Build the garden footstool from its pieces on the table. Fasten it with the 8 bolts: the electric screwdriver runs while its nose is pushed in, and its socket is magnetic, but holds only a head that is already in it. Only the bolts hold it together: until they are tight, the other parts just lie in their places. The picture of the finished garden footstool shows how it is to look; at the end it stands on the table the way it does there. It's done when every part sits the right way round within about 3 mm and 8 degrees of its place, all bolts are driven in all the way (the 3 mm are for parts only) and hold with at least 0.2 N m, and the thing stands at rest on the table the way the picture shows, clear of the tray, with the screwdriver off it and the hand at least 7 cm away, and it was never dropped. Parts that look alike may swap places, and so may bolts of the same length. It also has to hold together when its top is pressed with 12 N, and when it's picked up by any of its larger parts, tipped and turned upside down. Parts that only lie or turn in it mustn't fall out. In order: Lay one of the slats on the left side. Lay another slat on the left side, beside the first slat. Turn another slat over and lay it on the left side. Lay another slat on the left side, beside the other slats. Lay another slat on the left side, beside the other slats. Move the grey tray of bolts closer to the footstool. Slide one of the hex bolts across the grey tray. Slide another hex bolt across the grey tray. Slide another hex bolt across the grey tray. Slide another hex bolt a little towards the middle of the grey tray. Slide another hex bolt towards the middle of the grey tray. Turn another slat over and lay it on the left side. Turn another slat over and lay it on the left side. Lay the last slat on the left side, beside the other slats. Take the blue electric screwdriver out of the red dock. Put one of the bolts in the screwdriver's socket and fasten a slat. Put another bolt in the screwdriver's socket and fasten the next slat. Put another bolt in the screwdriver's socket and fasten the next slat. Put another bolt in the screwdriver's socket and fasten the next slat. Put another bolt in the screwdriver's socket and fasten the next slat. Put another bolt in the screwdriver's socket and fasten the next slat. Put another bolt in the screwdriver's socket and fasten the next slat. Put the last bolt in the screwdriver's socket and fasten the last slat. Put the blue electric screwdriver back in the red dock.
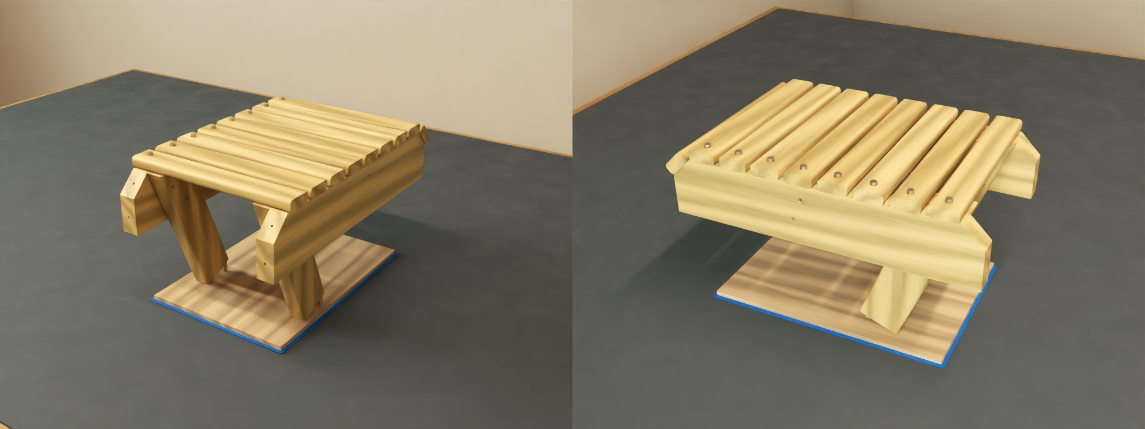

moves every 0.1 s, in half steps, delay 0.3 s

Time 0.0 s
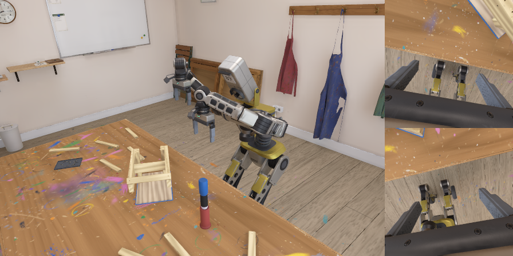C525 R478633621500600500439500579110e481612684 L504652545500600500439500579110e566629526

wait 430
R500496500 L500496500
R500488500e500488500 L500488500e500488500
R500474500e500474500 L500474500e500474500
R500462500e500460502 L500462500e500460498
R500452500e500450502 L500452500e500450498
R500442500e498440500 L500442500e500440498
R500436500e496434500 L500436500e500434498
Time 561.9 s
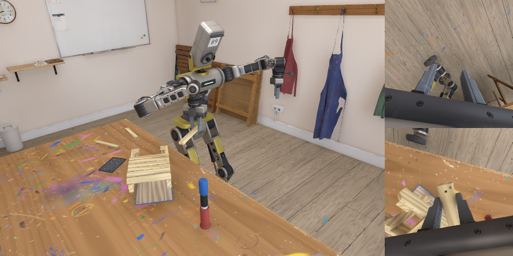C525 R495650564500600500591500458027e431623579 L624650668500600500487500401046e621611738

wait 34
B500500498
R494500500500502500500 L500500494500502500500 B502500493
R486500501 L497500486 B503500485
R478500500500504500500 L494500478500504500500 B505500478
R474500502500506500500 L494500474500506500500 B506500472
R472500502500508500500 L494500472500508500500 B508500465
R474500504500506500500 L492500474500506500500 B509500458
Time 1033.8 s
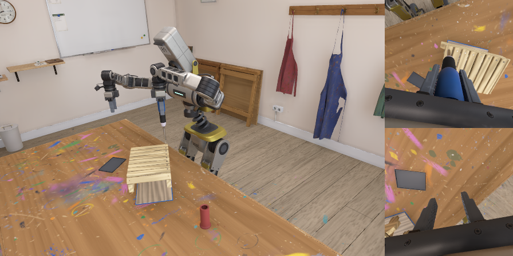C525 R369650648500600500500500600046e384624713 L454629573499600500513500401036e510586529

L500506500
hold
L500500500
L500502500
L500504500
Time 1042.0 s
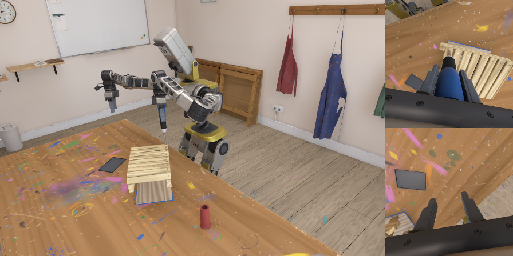C525 R370650648500600500500500600046e383625713 L454638573498600500513500401036e500609524

hold
hold
hold
hold
hold
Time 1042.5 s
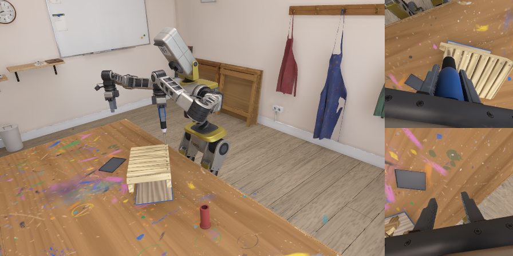C525 R370650648500600500500500600046e383625713 L454638573498600500513500401036e500609524

hold
hold
hold
hold
hold
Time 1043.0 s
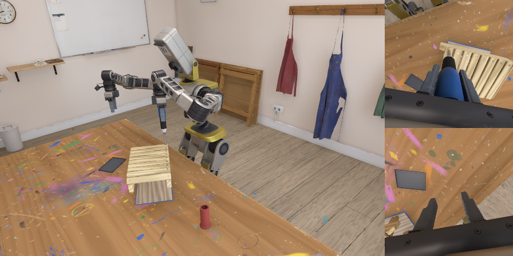C525 R370650648500600500500500600046e383625713 L454638573498600500513500401036e500609524

hold
hold
hold
hold
hold
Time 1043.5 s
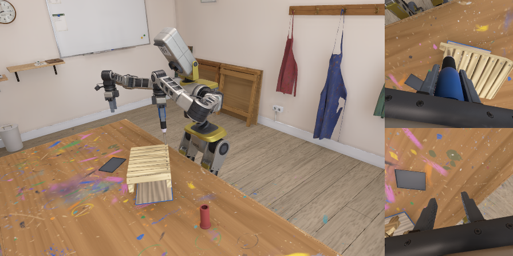C525 R370650648500600500500500600046e383625713 L454638573498600500513500401036e500609524

hold
hold
hold
hold
hold
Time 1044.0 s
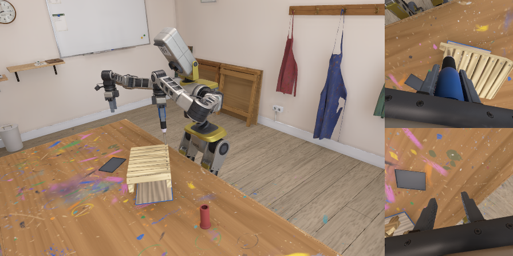C525 R370650648500600500500500600046e383625713 L454638573499600500513500401036e500609524

hold
hold
hold
hold
hold
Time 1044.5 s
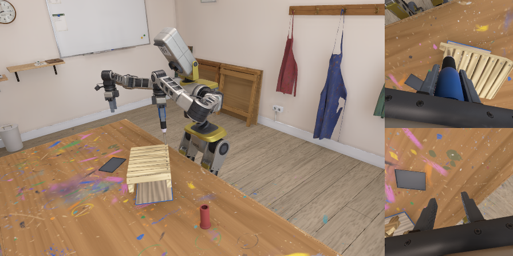C525 R370650648500600500500500600046e383625713 L454638573498600500513500401036e500609524

hold
hold
hold
hold
hold
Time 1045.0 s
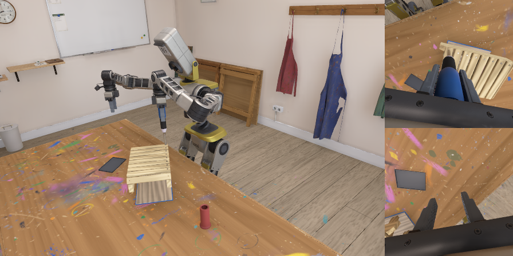C525 R370650648500600500500500600046e383625713 L454638573498600500513500401036e500609524

hold
hold
hold
hold
hold
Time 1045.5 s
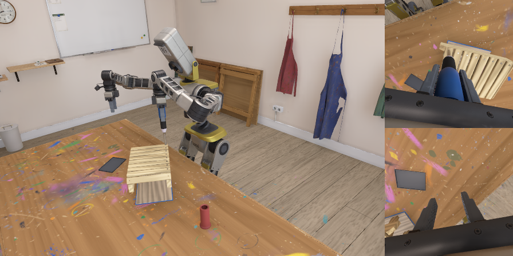C525 R370650648500600500500500600046e383625713 L454638573499600500513500401036e500609524

hold
hold
hold
hold
hold
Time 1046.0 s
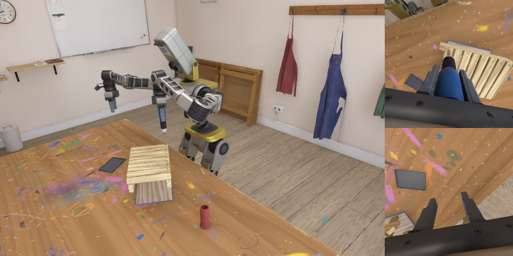C525 R370650648500600500500500600046e383625713 L454638573498600500513500401036e500609524

hold
hold
hold
hold
hold
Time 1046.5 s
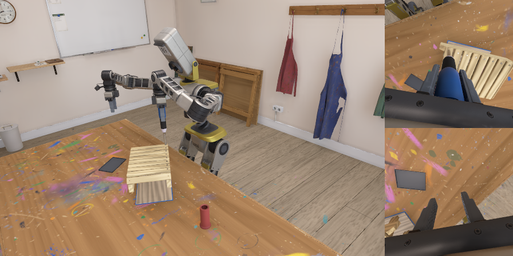C525 R370650648500600500500500600046e383625713 L454638573498600500513500401036e500609524

hold
hold
hold
hold
hold
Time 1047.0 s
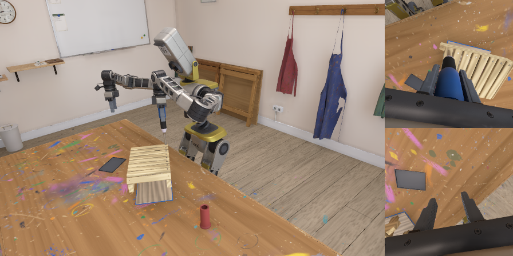C525 R370650648500600500500500600046e383625713 L454638573498600500513500401036e500609524

hold
hold
hold
hold
hold
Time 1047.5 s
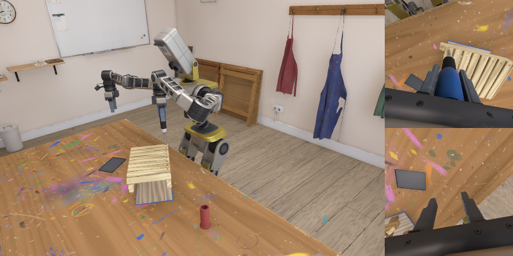C525 R370650648500600500500500600046e383625713 L454638573498600500513500401036e500609524

hold
hold
hold
hold
hold
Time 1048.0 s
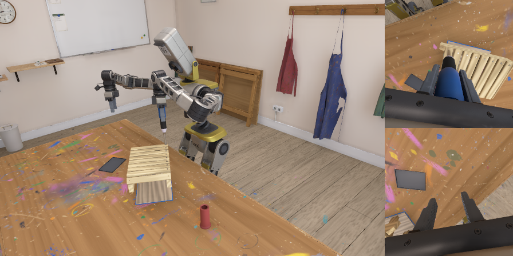C525 R370650648500600500500500600046e383625713 L454638573498600500513500401036e500609524

hold
hold
hold
hold
hold
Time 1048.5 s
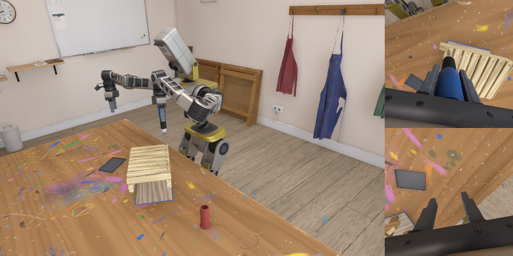C525 R370650648500600500500500600046e383625713 L454638573498600500513500401036e500609524

hold
hold
hold
hold
hold
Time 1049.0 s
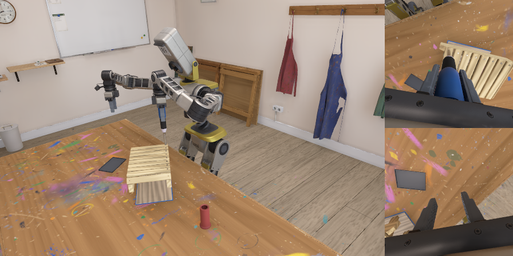C525 R370650648500600500500500600046e383625713 L454638573498600500513500401036e500609524

hold
hold
hold
hold
hold
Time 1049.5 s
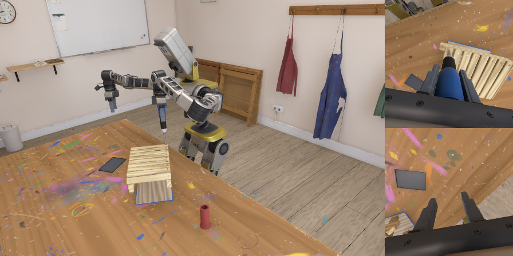C525 R370650648500600500500500600046e383625713 L454638573498600500513500401036e500609524

hold
hold
hold
hold
hold
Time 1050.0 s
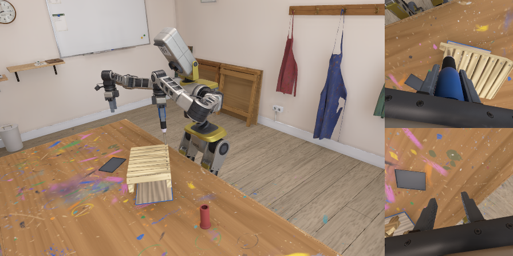C525 R370650648500600500500500600046e383625713 L454638573498600500513500401036e500609524

hold
hold
hold
hold
hold
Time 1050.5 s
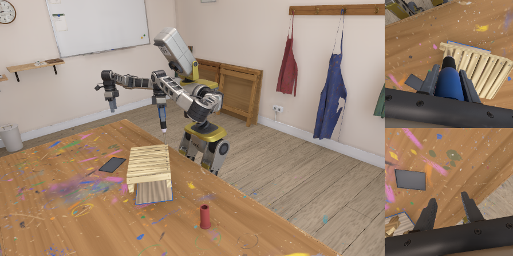C525 R370650648500600500500500600046e383625713 L454638573498600500513500401036e500609524

hold
hold
hold
hold
hold
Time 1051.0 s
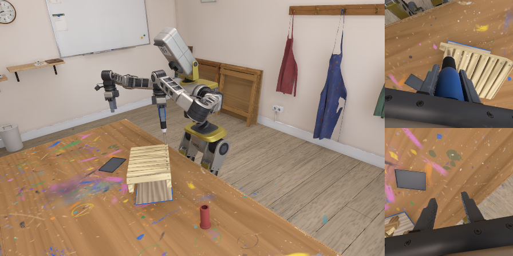C525 R370650648500600500500500600046e383625713 L454638573498600500513500401036e500609524

hold
hold
hold
hold
hold
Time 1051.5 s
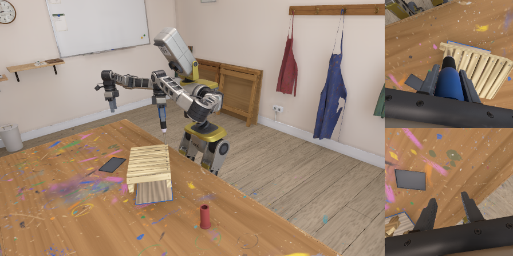C525 R370650648500600500500500600046e383625713 L454638573498600500513500401036e500609524

hold
hold
hold
hold
hold
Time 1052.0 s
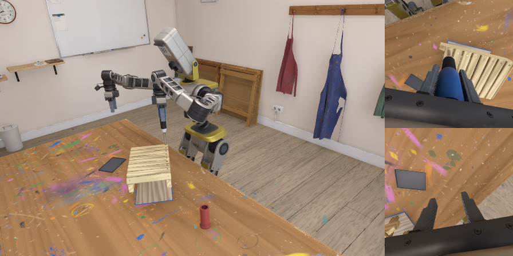C525 R370650648500600500500500600046e383625713 L454638573498600500513500401036e500609524

hold
hold
hold
hold
hold
